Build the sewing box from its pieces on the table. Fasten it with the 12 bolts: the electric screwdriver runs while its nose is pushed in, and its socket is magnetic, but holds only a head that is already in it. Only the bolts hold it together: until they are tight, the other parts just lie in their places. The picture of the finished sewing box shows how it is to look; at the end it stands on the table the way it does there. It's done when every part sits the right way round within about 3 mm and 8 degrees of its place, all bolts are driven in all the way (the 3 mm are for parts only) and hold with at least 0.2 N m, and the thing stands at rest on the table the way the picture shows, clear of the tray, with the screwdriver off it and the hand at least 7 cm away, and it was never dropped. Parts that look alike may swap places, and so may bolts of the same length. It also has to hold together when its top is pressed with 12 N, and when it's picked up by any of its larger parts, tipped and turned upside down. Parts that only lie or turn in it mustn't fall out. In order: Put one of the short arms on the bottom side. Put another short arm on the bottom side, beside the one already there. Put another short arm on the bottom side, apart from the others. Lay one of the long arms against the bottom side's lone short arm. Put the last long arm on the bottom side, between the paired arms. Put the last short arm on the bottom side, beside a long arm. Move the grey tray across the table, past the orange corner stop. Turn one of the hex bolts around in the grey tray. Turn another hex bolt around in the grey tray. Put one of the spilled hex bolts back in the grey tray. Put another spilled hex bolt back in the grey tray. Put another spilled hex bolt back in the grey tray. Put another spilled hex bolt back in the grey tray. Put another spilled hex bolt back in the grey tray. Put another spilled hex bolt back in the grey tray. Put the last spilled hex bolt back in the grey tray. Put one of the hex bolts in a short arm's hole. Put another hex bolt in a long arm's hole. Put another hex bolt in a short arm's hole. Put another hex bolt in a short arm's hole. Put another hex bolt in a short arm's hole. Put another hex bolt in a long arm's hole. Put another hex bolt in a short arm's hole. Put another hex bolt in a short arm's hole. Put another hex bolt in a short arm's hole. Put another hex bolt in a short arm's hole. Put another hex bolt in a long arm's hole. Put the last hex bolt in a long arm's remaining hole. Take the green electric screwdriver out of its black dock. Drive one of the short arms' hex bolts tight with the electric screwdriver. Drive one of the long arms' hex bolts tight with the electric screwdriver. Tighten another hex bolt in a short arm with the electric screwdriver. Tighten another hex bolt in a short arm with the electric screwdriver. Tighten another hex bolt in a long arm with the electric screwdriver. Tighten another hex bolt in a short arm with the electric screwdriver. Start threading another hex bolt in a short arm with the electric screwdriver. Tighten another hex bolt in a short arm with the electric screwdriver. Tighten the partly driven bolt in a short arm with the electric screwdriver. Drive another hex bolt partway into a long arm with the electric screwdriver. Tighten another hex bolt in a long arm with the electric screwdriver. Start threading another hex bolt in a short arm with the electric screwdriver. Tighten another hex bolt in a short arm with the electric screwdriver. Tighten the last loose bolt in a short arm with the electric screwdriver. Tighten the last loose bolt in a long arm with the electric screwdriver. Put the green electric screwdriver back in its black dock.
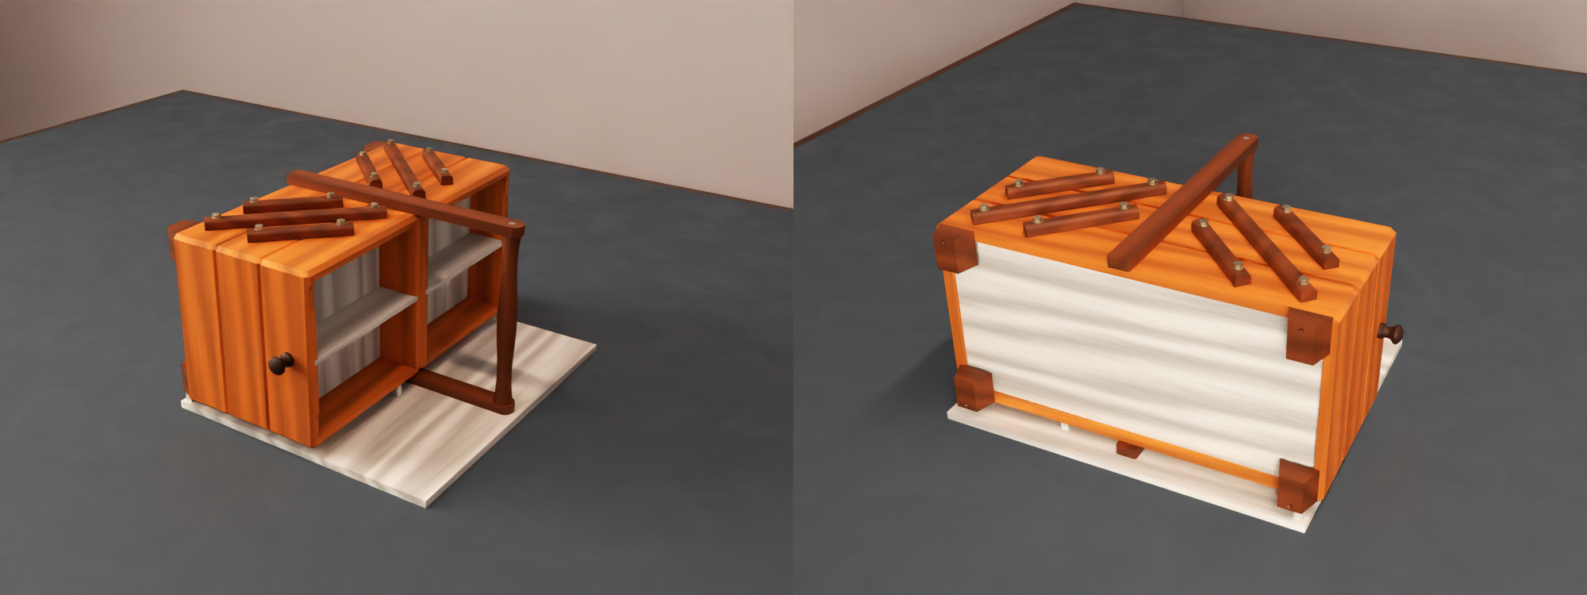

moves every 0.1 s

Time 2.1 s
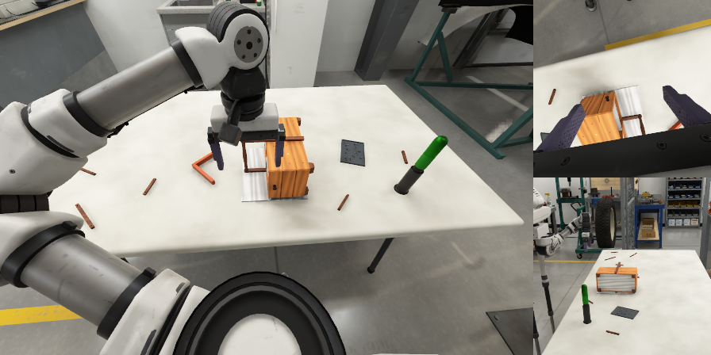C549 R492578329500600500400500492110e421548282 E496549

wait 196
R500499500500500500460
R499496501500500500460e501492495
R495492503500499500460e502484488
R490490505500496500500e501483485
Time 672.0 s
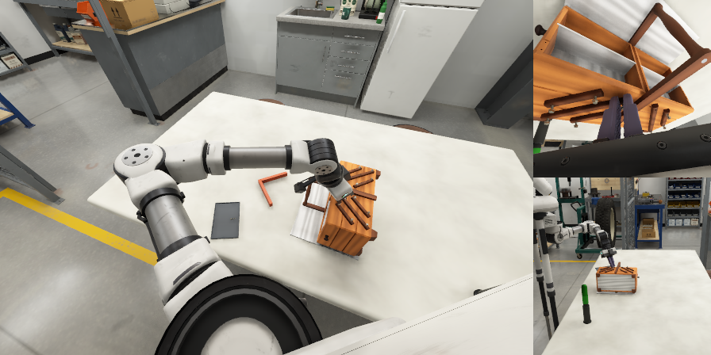C549 R558627345545587519461500592006e442575322 E484549

hold
hold
hold
hold
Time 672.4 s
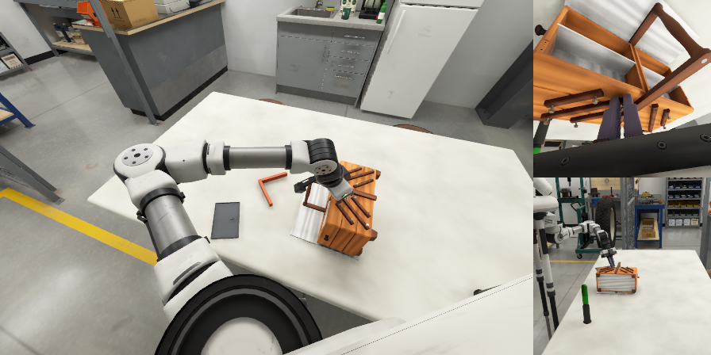C549 R558627345545587519461500592006e442575322 E484549

hold
hold
hold
hold
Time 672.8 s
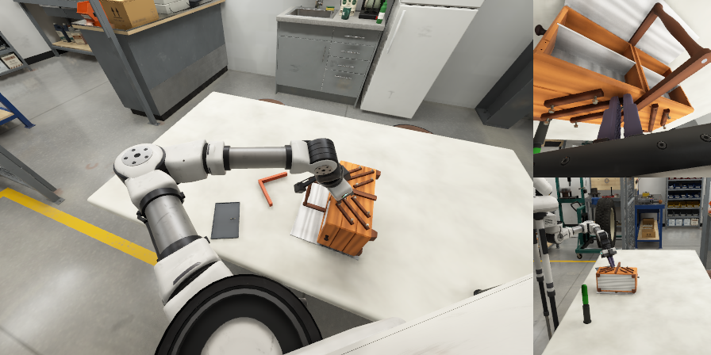C549 R558627345545587519461500592006e442575322 E484549

hold
hold
hold
hold
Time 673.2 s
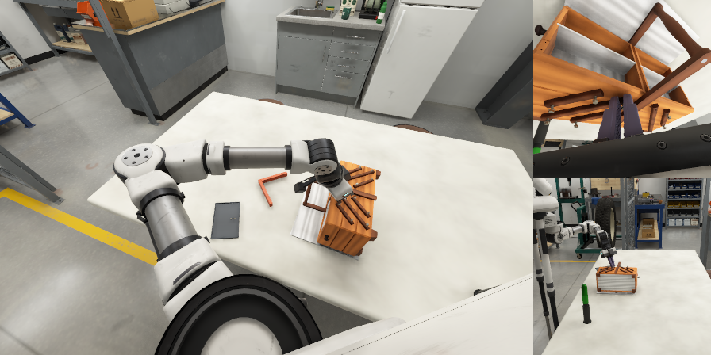C549 R558627345545587519461500592006e442575322 E484549

hold
hold
hold
hold
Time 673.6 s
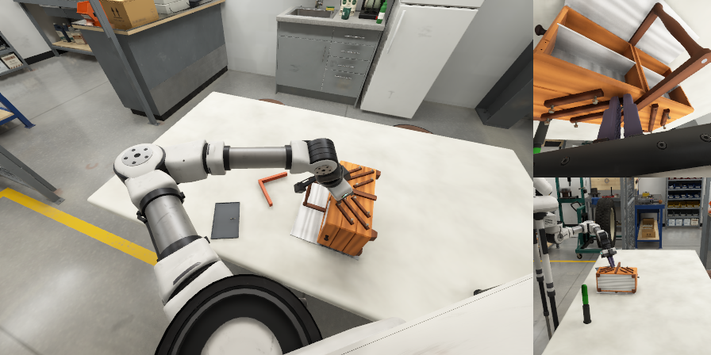C549 R558627345545587519461500592006e442575322 E484549

hold
hold
hold
hold
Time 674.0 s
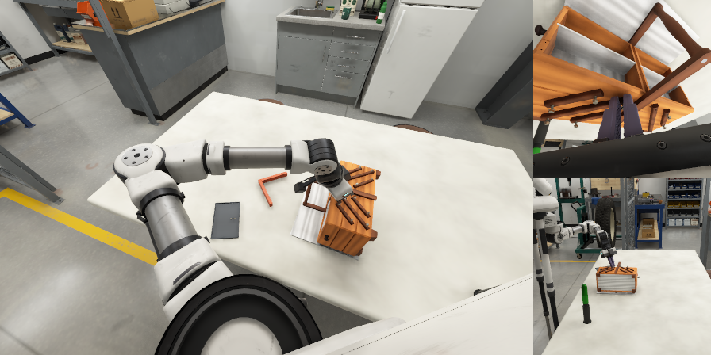C549 R558627345545587519461500592006e442575322 E484549

hold
hold
hold
hold
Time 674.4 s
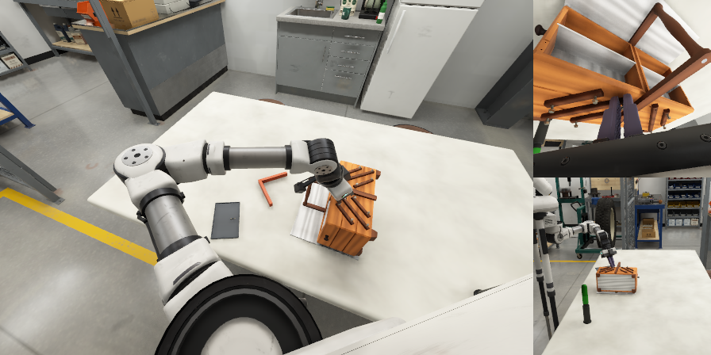C549 R558627345545587519461500592006e442575322 E484549

hold
hold
hold
hold
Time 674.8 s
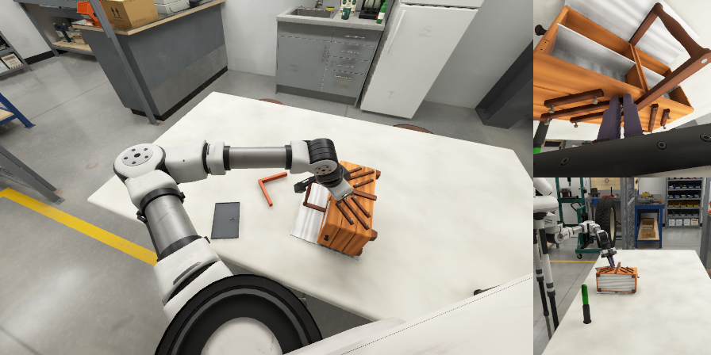C549 R558627345545587519461500592006e442575322 E484549

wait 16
R499502500500500501505
hold
hold
hold
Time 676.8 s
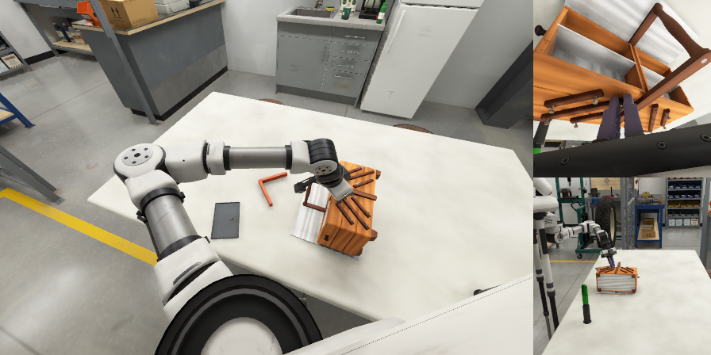C549 R558627345545587519461500592007e442575322 E484549

hold
R500501500
hold
R500499500
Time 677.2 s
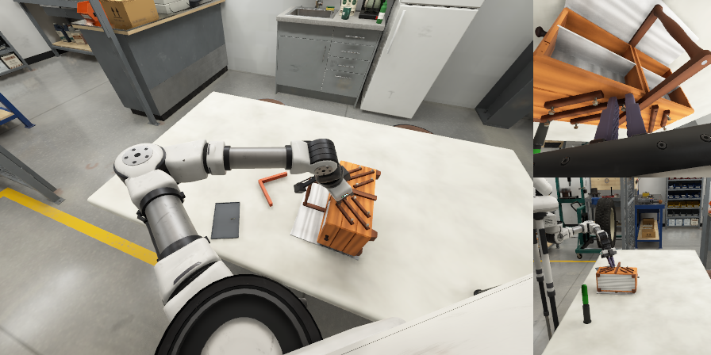C549 R558628345545587519461500592011e442575322 E484549

R500496500
R500491500500500500504
R499487500
R494485500500498501500
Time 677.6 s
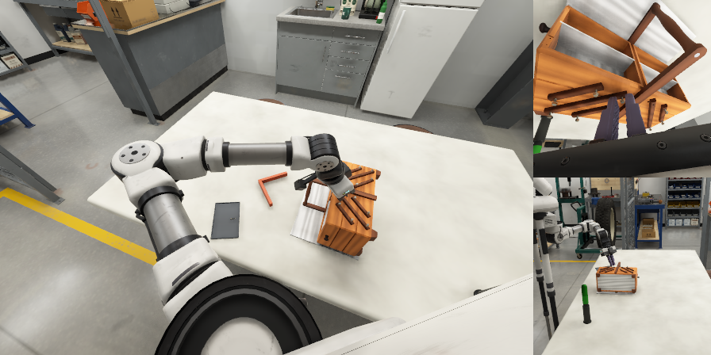C549 R558624345545587519461500592011e442573322 E484549

R486485499499496502500
R479486498498492503503
R474489498497487505497
R474493498496484507500
